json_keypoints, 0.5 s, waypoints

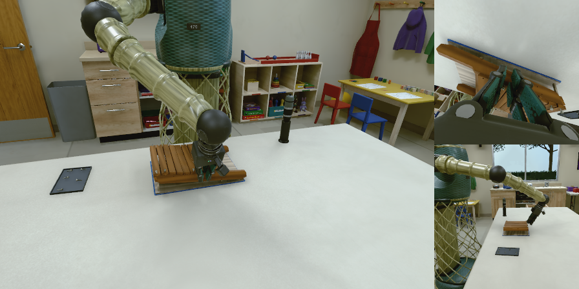R 763 22 70, -49 -10 -87, 26 -96 -4, 13. Base. Camera 1463 4 517, -89 8 -45, 8 100 2
{"arm": {"points": [821.3, 34.7, 173.9, 758.1, 38.5, 70.6, 767.0, 6.3, 69.4]}, "base": [0.0, 0.0, 0.000]}

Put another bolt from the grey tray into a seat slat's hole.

{"arm": {"points": [816.1, 10.0, 227.1, 753.2, 13.2, 123.6, 762.0, -19.0, 122.6]}, "base": [0.2, 0.0, 0.000]}
